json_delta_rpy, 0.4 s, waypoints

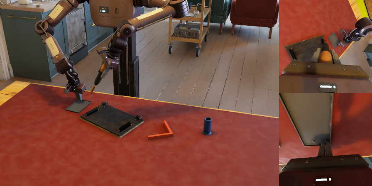R 288 -169 18, -31 2 -95, -5 -100 0, 2. L 457 71 296, 0 -50 -86, -67 -64 37, 34. Base. Camera 1922 746 1007, -85 -27 -46, -30 95 -1

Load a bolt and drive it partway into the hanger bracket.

{"right": {"position": {"x": -0.4, "y": 0.3, "z": 5.4}, "grip": 0.00}, "left": {"position": {"x": -0.1, "y": 0.1, "z": 1.1}, "rotation": {"roll": -0.1, "pitch": 0.0, "yaw": 0.0}, "grip": 0.00}, "base": {"forward": 0.0, "left": 0.2, "turn_left": 0.0}}
